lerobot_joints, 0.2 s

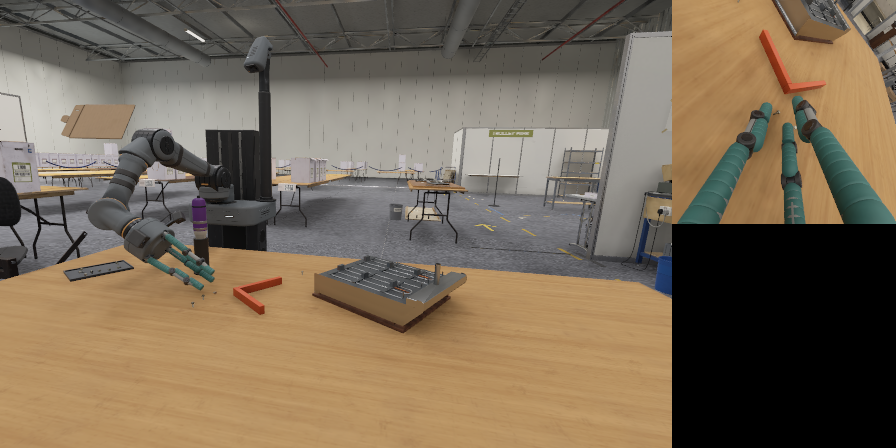R joints -27 31 61 86 47 80 -70, 627 298 800, 0 87 -49, 10 49 86, 34. Torso joints 632. Base. Camera 1300 749 1086, -96 -18 -19, -19 98 2
{"j1.pos": -26.8, "j2.pos": 30.6, "j3.pos": 60.6, "j4.pos": 85.6, "j5.pos": 46.8, "j6.pos": 79.8, "j7.pos": -70.2, "grip.pos": 26, "t1.pos": 632.2, "forward.pos": 0.0, "left.pos": 0.0, "turn_left.pos": 0.0}

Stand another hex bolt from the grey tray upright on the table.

{"j1.pos": -28.9, "j2.pos": 29.1, "j3.pos": 55.0, "j4.pos": 86.1, "j5.pos": 43.0, "j6.pos": 71.4, "j7.pos": -54.3, "grip.pos": 26, "t1.pos": 632.2, "forward.pos": 0.0, "left.pos": 0.0, "turn_left.pos": 0.0}
